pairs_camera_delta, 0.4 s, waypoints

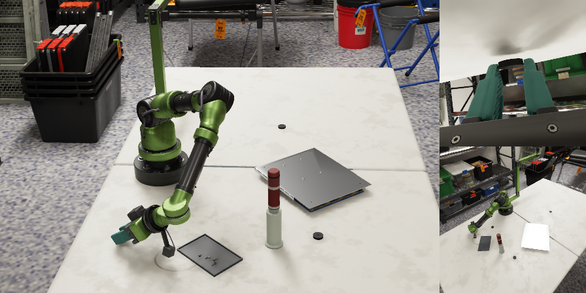R -258 231 1700, -70 36 61, -45 44 -78, 27. Camera 1019, -4 -88 -47

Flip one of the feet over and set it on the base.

position x=+34 y=-19 z=+2 rotation rx=-3.5 ry=-1.2 rz=-9.7 grip=-4
